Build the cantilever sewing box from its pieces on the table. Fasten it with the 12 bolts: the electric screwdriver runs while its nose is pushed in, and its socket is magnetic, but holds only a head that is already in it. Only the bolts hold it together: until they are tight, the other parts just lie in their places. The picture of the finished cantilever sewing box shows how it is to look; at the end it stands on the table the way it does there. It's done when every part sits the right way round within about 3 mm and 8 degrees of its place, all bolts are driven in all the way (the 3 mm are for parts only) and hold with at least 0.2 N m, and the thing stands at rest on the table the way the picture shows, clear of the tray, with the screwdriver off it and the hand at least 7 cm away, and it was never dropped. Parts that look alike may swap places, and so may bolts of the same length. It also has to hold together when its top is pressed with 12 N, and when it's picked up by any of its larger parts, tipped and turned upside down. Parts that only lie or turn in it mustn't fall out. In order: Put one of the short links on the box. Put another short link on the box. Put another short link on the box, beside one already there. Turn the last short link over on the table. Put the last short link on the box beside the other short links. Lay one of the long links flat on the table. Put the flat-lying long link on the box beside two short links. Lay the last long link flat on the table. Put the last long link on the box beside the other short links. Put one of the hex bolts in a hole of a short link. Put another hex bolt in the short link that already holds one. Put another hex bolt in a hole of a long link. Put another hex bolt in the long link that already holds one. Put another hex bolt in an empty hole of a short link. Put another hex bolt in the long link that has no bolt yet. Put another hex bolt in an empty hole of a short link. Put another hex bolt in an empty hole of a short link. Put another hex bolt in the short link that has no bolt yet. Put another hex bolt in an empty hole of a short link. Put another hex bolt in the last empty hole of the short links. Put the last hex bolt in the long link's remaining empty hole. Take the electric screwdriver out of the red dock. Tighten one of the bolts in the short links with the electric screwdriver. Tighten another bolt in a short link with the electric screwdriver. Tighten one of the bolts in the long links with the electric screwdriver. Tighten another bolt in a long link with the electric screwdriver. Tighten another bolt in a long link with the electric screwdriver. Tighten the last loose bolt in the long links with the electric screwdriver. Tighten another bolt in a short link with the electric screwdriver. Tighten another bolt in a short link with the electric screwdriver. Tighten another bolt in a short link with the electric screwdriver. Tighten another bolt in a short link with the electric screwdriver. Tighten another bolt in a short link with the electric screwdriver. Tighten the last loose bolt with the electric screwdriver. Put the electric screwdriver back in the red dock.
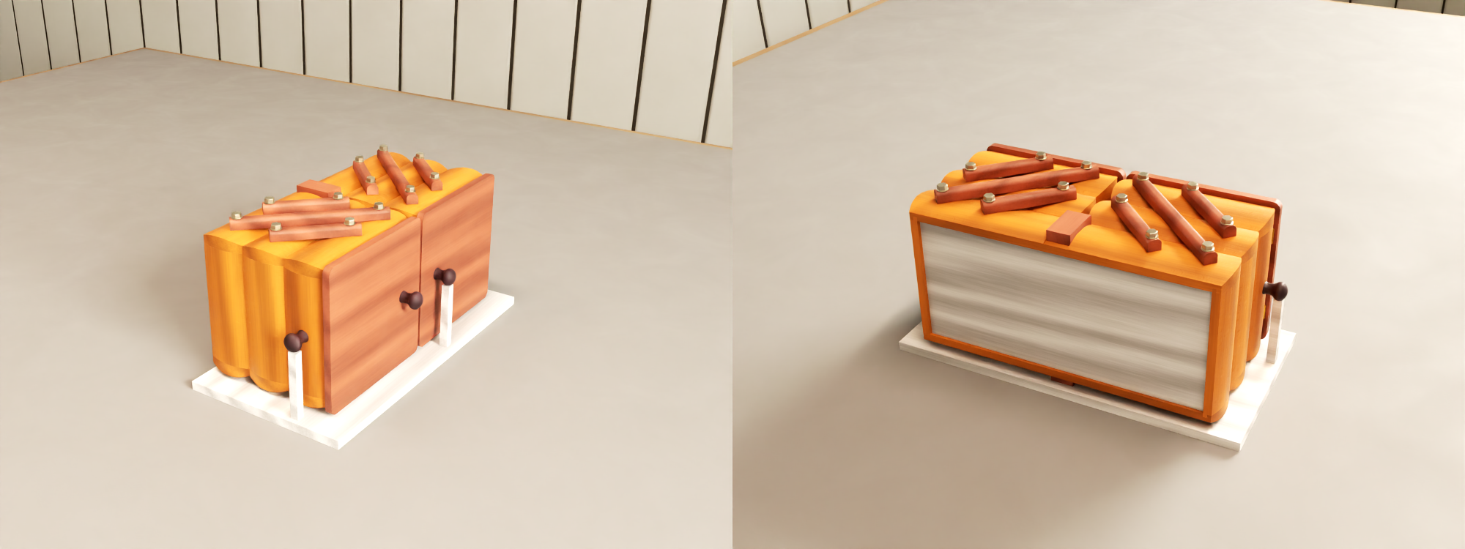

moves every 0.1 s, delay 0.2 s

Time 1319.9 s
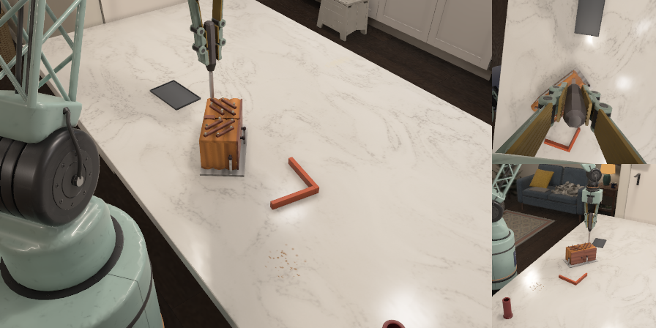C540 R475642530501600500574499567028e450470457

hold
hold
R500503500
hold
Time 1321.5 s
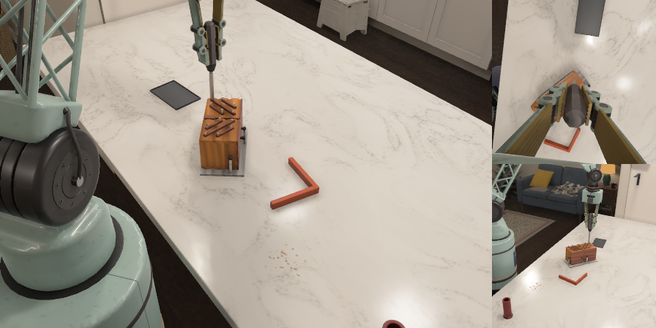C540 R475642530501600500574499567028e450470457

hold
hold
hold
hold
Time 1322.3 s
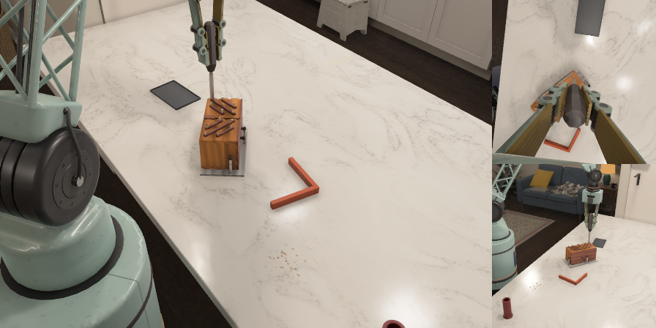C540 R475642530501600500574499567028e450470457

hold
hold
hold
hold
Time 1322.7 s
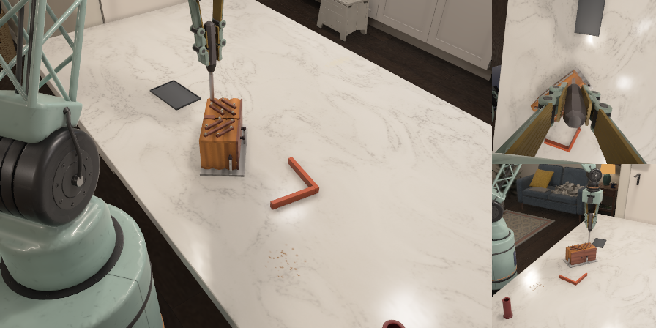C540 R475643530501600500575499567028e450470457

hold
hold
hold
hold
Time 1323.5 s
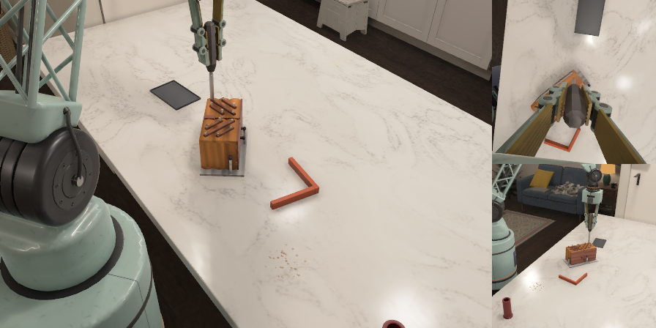C540 R475642530501600500575499567028e450470457

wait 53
R500503500
hold
R500503499
R500503499
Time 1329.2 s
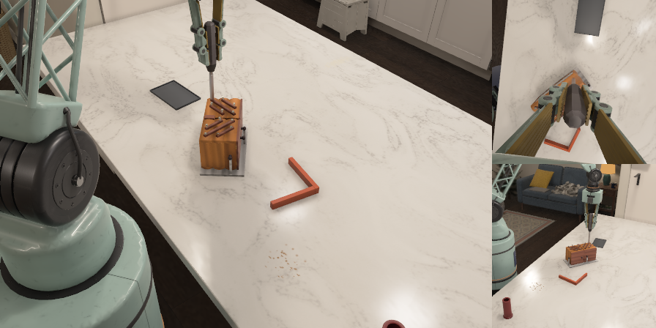C540 R475643530501600500575499567028e450470457

hold
R500503500
R500503500
R501504500
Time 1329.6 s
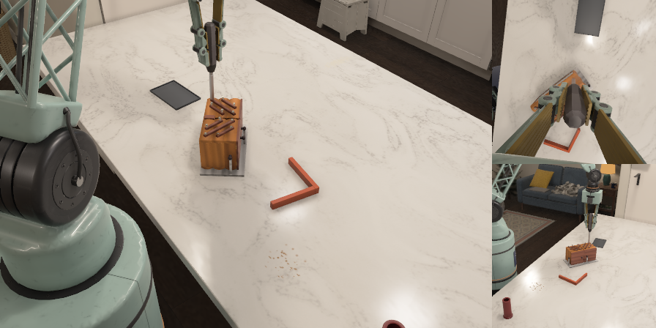C540 R475643530501600501574499567028e451470457

hold
hold
R500503500
hold
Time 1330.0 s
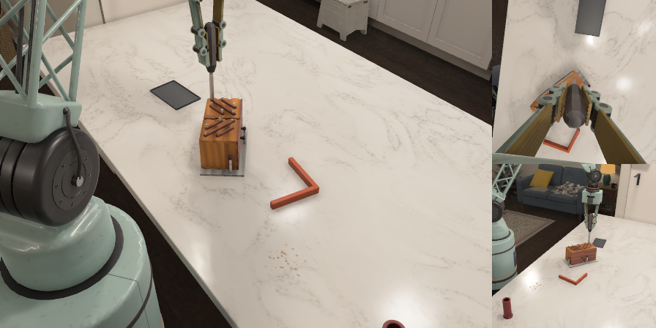C540 R475643530501600501574499567028e451470457

R500504500
hold
hold
hold
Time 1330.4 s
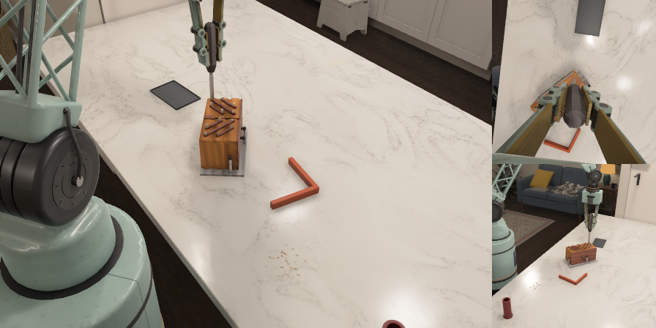C540 R475643530501600500574499567028e451470457

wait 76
R500502500
R500501500500498500500
R500500499500497500500
R500500499500497500500
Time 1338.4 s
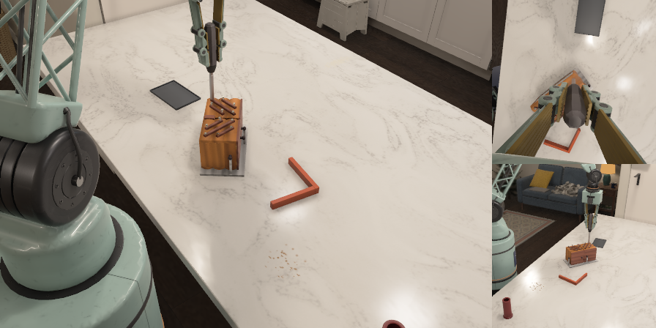C540 R475643530501600500574499567028e451470457

R500499499500497500500
R500499500500498500500
R500498500
R500497500
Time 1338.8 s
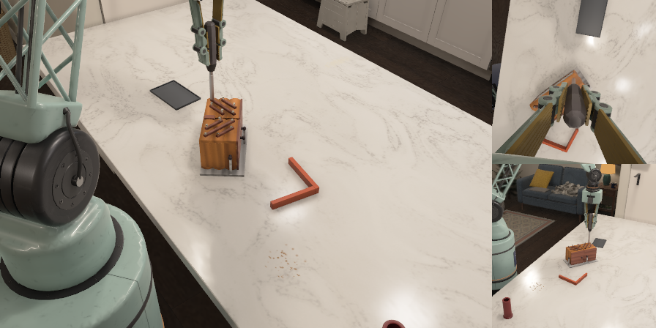C540 R475642530501600501572499570028e450469457

R500495500
R500494500
hold
hold
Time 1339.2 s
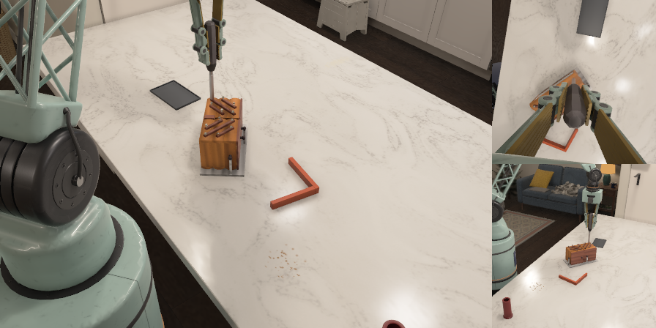C540 R475641530501600501571499570028e450469456

hold
hold
hold
hold
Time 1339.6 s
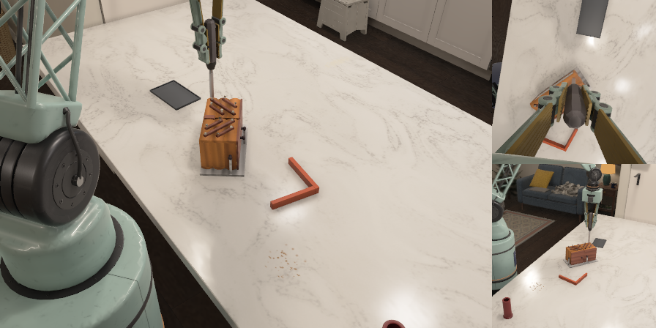C540 R475641530501600501571499570028e450469456

hold
hold
hold
hold
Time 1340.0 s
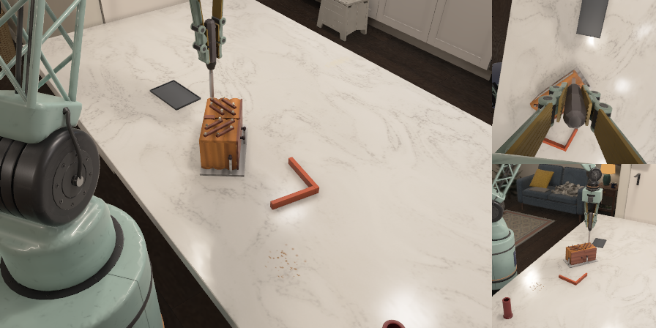C540 R475641530501600501571499570028e450469456

hold
hold
hold
hold
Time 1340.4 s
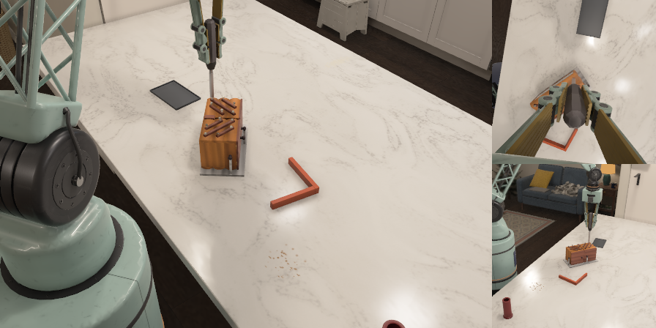C540 R475641530501600501571499570028e450469456

hold
hold
hold
hold
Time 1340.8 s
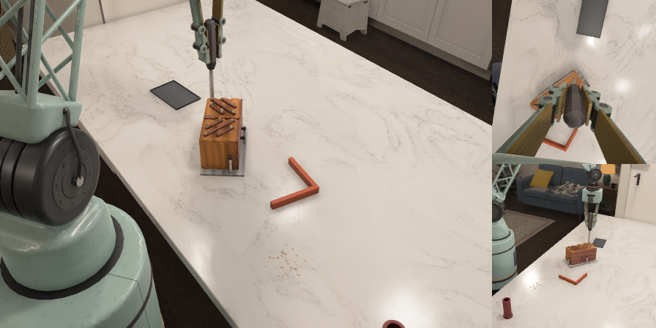C540 R475641530501600501571499570028e450469456

hold
hold
hold
hold
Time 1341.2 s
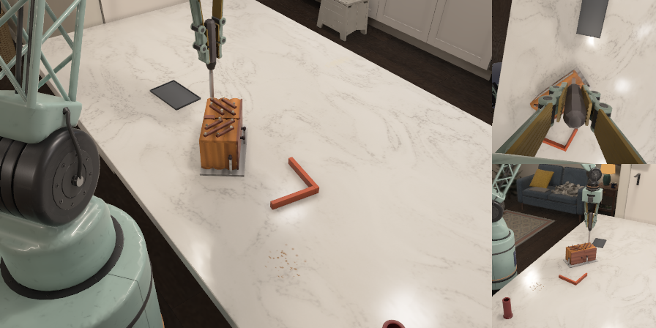C540 R475641530501600501571499570028e450469456

hold
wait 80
R500497499
R501495498
R506495494
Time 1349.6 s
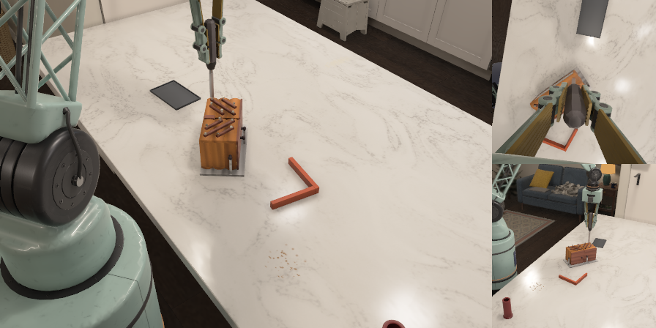C540 R475641530501600501571499570028e450469456

R511496489500500499500
R515497485
R516498482
R517499482499500499500
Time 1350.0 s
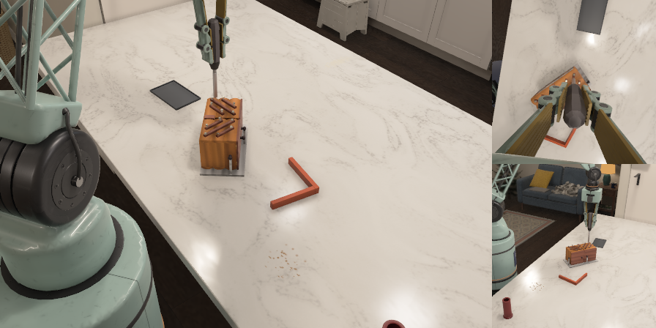C540 R479639526501600501571498570028e451467452

R516499482499500498500
R513499486
R509499491
R504499496
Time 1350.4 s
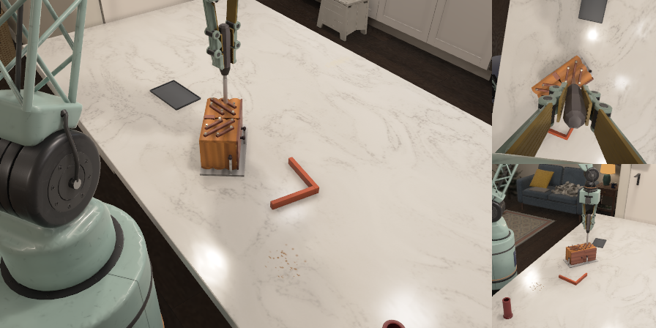C540 R486639519502600502571497570028e454466448

hold
hold
hold
hold
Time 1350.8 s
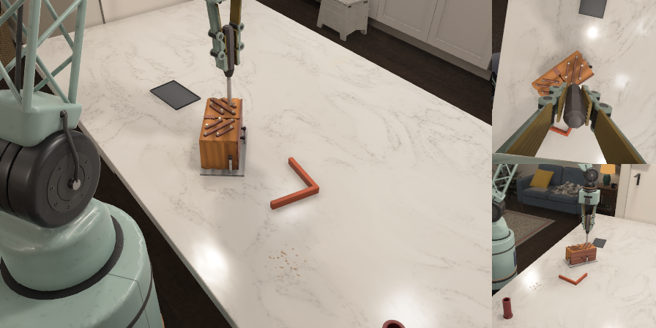C540 R487639518503600501571497570028e454466447

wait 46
R499499504
R497499509
R494500517
R491500524
R491500523
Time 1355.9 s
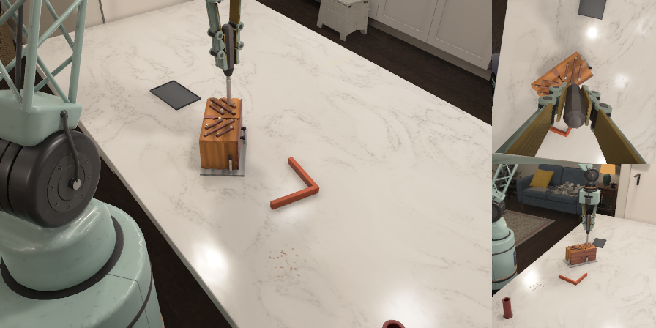C540 R486639520503600500571498570028e454467450

R493500518
R495500511
R498500505
hold
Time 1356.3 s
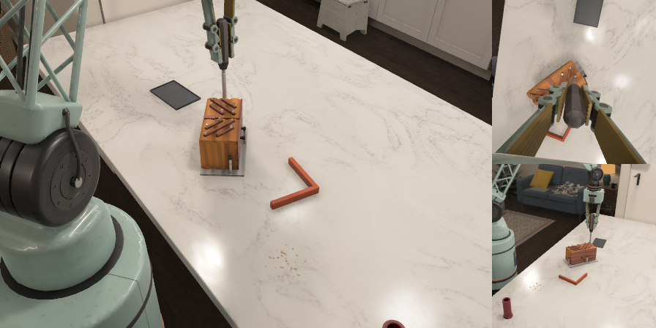C540 R483640529503600500571498570028e452469455

R500501500
R500501500500499500500
R500501500500497500500
R500501500500487500500
